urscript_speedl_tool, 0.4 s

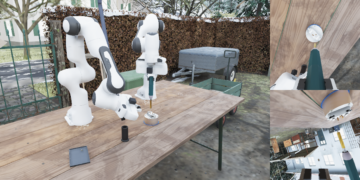R 21 455 1079, 87 36 34, -23 -31 92, 11. L 103 303 1205, 0 100 -2, 94 0 -34, 28. Camera 1387, 0 30 95, 100 0 0

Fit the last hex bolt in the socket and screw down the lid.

speedl(in_tool([-0.070, -0.116, -0.104, 0.26, 0.38, 1.22]), a=5) # right
rq_move(219) # right
speedl(in_tool([0.055, 0.016, 0.085, 0.00, 0.00, 0.00]), a=5) # left
rq_move(254) # left
